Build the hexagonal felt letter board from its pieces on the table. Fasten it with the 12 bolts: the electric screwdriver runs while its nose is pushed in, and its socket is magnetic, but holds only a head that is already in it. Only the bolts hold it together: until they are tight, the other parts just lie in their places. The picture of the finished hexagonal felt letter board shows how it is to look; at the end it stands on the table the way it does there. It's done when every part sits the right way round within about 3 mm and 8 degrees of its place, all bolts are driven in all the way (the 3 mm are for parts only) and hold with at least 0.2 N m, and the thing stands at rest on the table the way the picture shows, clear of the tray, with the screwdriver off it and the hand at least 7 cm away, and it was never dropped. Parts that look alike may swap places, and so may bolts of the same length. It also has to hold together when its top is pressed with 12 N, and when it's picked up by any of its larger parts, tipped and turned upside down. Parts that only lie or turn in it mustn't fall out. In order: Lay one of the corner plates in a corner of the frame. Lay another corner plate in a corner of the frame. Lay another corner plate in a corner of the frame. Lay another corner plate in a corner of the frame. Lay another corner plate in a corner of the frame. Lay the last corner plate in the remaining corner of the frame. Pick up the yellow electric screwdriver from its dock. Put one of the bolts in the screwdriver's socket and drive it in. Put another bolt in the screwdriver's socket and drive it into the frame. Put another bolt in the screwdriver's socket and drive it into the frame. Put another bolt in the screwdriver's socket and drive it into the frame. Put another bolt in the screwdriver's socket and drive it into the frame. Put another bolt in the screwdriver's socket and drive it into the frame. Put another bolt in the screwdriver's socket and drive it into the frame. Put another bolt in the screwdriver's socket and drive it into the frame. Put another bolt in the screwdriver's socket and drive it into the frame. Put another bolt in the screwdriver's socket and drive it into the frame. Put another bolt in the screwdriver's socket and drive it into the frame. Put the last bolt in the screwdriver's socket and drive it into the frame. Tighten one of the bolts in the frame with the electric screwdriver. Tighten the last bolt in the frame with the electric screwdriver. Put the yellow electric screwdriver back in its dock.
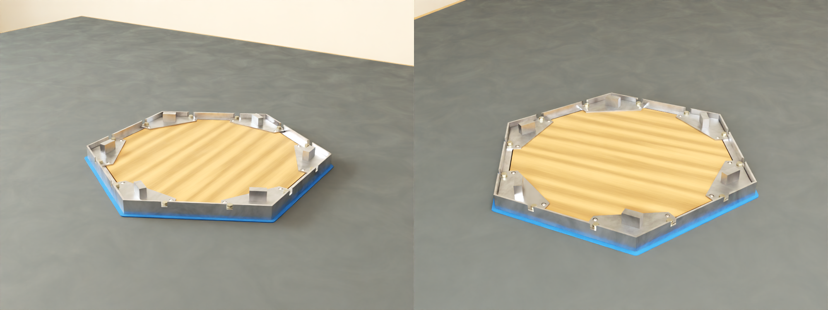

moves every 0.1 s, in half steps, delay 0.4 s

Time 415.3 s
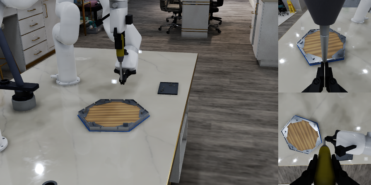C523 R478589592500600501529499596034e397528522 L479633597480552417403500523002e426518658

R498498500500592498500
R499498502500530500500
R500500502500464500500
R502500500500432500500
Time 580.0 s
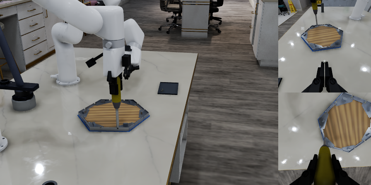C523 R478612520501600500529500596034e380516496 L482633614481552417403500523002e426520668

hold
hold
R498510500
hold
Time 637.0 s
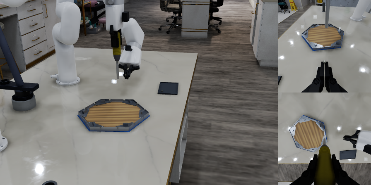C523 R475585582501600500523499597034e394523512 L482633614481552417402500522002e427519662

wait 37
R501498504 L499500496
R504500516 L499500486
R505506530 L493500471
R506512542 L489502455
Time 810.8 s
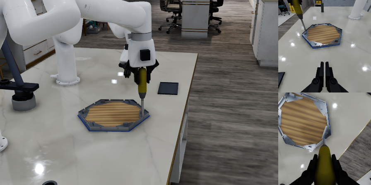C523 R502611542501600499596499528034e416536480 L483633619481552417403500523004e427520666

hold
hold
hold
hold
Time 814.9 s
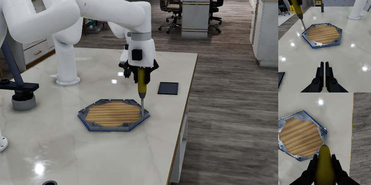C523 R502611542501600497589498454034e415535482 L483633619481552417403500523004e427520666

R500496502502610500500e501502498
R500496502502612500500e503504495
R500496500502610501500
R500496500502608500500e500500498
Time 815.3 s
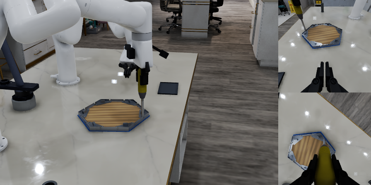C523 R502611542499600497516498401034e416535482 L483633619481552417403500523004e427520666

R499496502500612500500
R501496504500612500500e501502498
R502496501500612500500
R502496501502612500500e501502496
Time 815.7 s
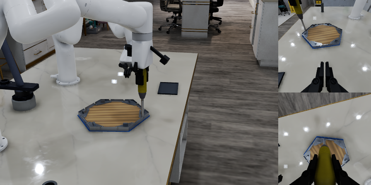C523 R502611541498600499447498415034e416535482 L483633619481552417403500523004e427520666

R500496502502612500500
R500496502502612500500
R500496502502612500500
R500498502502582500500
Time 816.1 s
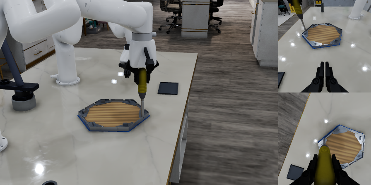C523 R502611542498600500400498492034e416535482 L483633619481552417403500523004e427520666

R500498502502536500500
hold
hold
hold
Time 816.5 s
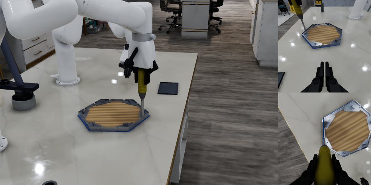C523 R502611542499600501419499558034e414534484 L483633619481552417403500523004e427520666

hold
hold
hold
hold
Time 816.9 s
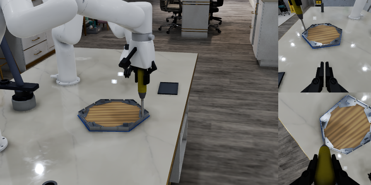C523 R502611542499600501424499565034e414533485 L483633619481552417403500523004e427520666

hold
hold
hold
hold
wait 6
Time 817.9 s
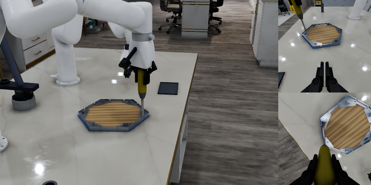C523 R502611542499600501424499565034e414533485 L483633619481552417403500523004e427520666

hold
hold
hold
hold
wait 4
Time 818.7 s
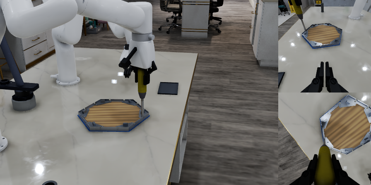C523 R502611542499600501424499565034e414533485 L483633619481552417403500523004e427520666

hold
hold
hold
hold
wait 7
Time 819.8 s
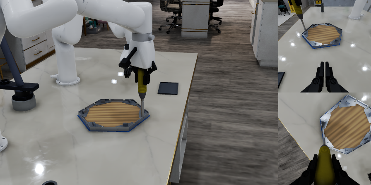C523 R502611542499600501424499565034e414533485 L483633619481552417403500523004e427520666

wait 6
R500496500
R500492500
R502488500502496500500
R502484500500486500500
R500488500500468500500
R498494499500442500500
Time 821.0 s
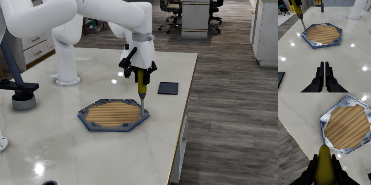C523 R502611542499600501424499565034e414533485 L483633619481552417403500523004e427520666

R500496498500418500500
R500494500500406500500e507510488
R500496498500398500500
R502492500501396498500
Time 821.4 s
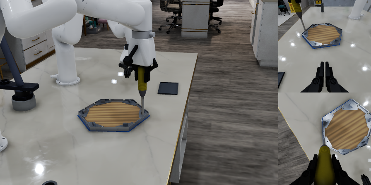C523 R502609542499600502413499550034e414533484 L483633619481552417403500523004e427520666

R502492500500396498500
R500492502500394498500
R500494502500396498500
R501496498500398500500
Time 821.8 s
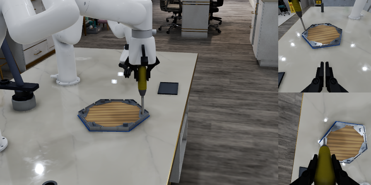C523 R502608542499600501402499482034e415535481 L483633619481552417403500523004e427520666

R500494502500396500500
R499494502500394498500
R498494500500394498500
R498496500500396500500
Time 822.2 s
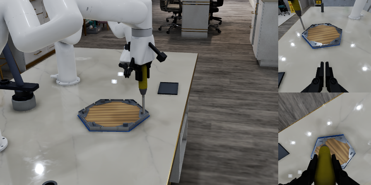C523 R503607541500600500442500419034e418539476 L483633619481552417403500523004e427520666

R500494502500398500500
R502494500500396498500
R500494498500396498500
R498496500500394498500
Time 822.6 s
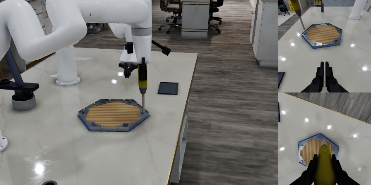C523 R503606542500600500526500403034e421544472 L483633619481552417403500523004e427520666

R499496502500394498500
R500496500498394500500
R500494500498396500500
R500494500500398498500
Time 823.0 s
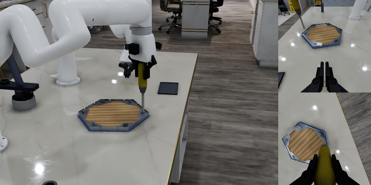C523 R503606542501600500581499441034e423547470 L483633619481552417403500523004e427520666

R500496500500396498500
R501498498498396499500
R502500500498398500500
R499500502500402500500
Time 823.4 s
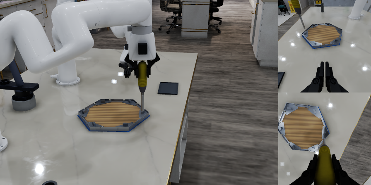C523 R502605543501600501599499515034e425551469 L483633619481552417403500523004e427520666

R498504500500410498500
R498510499500430498500
R498516499498452500500
R500518498500478500500
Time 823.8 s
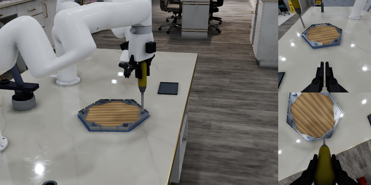C523 R502605543501600501561499579034e426554468 L483633619481552417403500523004e427520666

R498516500500492500500
R500508498
hold
hold
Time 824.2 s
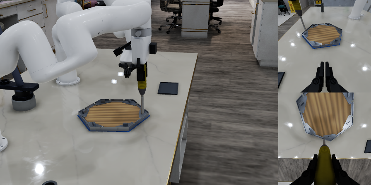C523 R502608542501600501520499598034e427557466 L483633619481552417403500523004e427520666

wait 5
R500500500
R500504502
R500506500
R500504500500510500500
R502502500500542500500e500502500
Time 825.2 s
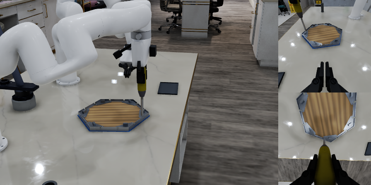C523 R501610542501600501518499598034e427558466 L483633619481552417403500523004e427520666

R502502500500570500500
R500502500500582500500
R498502500500586500500
R498502500500586500500
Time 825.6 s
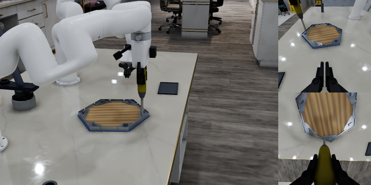C523 R502611542501600501521499598034e427558466 L483633619481552417403500523004e427520666

R500502500500582500500
R500504498500584500500
R500504498502570500500
R500502498500524500500
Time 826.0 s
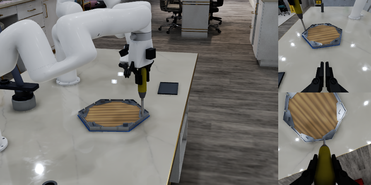C523 R502611542502600500571499571034e427556467 L483633619481552417403500523004e427520666

R500502500500486500500
R500502500500482500500
R500500500502492500500
hold
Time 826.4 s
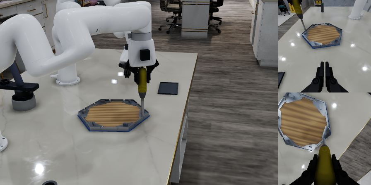C523 R502611542501600499598499521034e425553468 L483633619481552417403500523004e427520666

hold
hold
hold
hold
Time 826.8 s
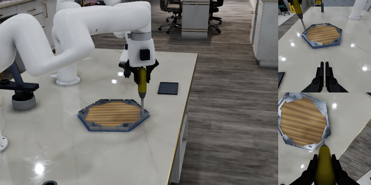C523 R502611542502600499596499527034e425553468 L483633619481552417403500523004e427520666

hold
hold
hold
hold
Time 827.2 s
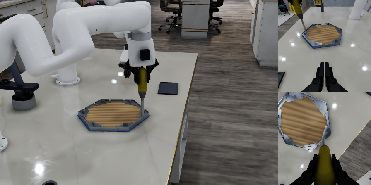C523 R502611542502600499596499528034e425553468 L483633619481552417403500523004e427520666

hold
hold
hold
hold
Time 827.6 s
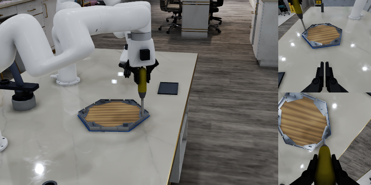C523 R502611542502600499596499528034e425553468 L483633619481552417403500523004e427520666

hold
hold
hold
hold
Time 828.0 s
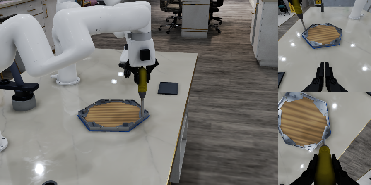C523 R502611542502600499596499528034e425553468 L483633619481552417403500523004e427520666

hold
hold
hold
hold
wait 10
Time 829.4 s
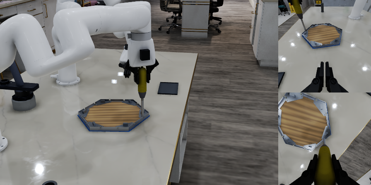C523 R502611542502600499596499528034e425553468 L483633619481552417403500523004e427520666

hold
hold
hold
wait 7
R500498500
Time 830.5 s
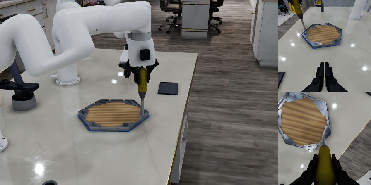C523 R502611542502600499596499528034e425553468 L483633619481552417403500523004e427520666

R500494500
R500492500500476500500
R502490501500436500500
R502492501500410500500e509522494
R502496500500404500500
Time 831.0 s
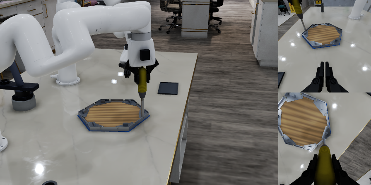C523 R502611542502600499596499528034e425553468 L483633619481552417403500523004e427520666

R500498498500428500500
R500496500500468500500
hold
hold
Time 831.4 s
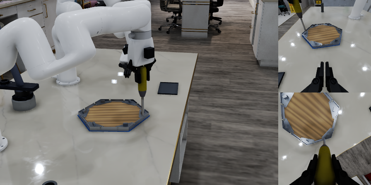C523 R502610542502600500572498570034e426555467 L483633619481552417403500523004e427520666

hold
hold
hold
Re489474507
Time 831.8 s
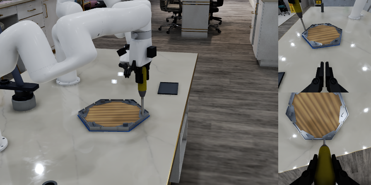C523 R502610542502600501554499584034e427557466 L483633619481552417403500523004e427520666

Re478448518
R500496502e469434526
Re467436533
Re465440535
Re473454531
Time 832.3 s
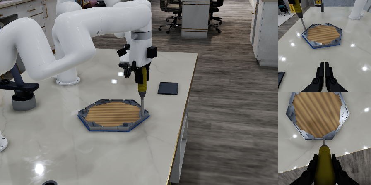C523 R502610542501600500554499584034e426555467 L483633619481552417403500523004e427520666

hold
hold
hold
hold
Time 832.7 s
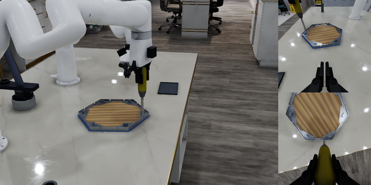C523 R502610542501600500554499584034e420542473 L483633619481552417403500523004e427520666

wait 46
R500500500
R501502498
R500504498
R500502498500502500500
R498502500500528500500
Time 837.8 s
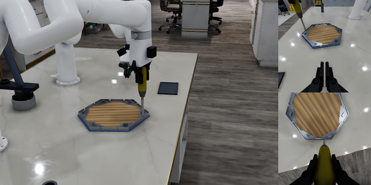C523 R502610542502600500554499584034e418540475 L483633619481552417403500523004e427520666

R500502500500562500500
R500502500500580500500e490484519
R500502500500582500500
R500500500500584500500
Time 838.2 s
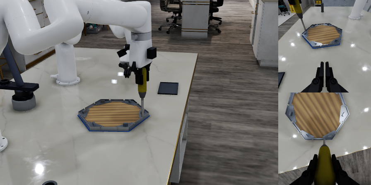C523 R502611542502600500554499584034e418540475 L483633619481552417403500523004e427520666

R500496500500586500500
R500498500498584500500e491486523
R500498500500580500500
R498498500500540500500e501502498
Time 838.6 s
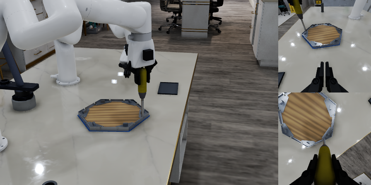C523 R502611542502600500589499546034e417537478 L483633619481552417403500523004e427520666

R500498500500494500500
R500498500500480500500
R500496500
hold
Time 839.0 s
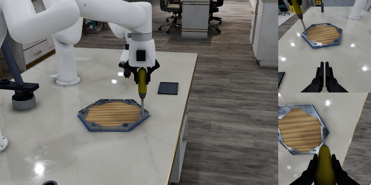C523 R502611542501600498599499485034e415535482 L483633619481552417403500523004e427520666

hold
hold
hold
hold
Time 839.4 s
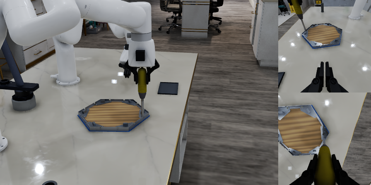C523 R502611542501600498599499490034e416536480 L483633619481552417403500523004e427520666

hold
hold
hold
hold
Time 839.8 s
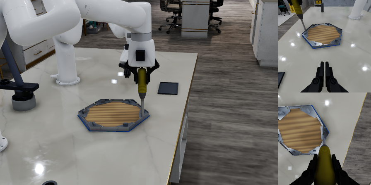C523 R502611542501600498599499489034e416536480 L483633619481552417403500523004e427520666

hold
hold
hold
hold
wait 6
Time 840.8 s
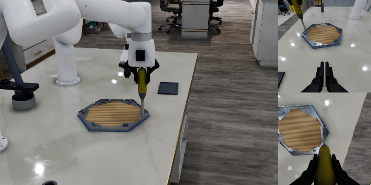C523 R502611542501600498599499489034e416536480 L483633619481552417403500523004e427520666

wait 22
R500496502500510500500
R499496502500550500500
R499496502500590500500
R499496502500608500500e498496509
R500496502500614500500e502502500
R500496500500612500500
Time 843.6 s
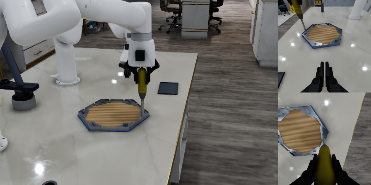C523 R502611542501600498598499482034e416536480 L483633619481552417403500523004e427520666

R500496500502612500500e501502498
R500496500500612500500
R500498500500612500500e501502498
R500498502500612500500e500500498
